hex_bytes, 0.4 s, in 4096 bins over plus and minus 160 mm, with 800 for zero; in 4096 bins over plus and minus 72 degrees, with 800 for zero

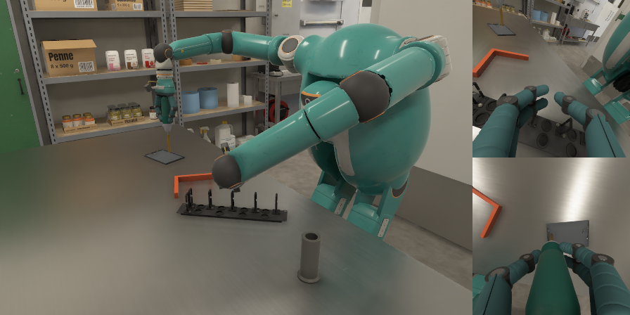R -270 323 1272, -3 100 -7, -72 3 69, 26, tips 0 -22 145, 12 20 146, -12 21 146. L -4 396 868, 8 47 88, 97 -23 4, 8, tips 0 13 146, 12 -12 147, -12 -12 146. Base. Camera 1259, -1 36 93, 100 2 0

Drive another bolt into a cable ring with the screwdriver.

7828B77B6845843B3BE99800800800800800800800800800800800800800800800EED800800800800800800800800800800800800
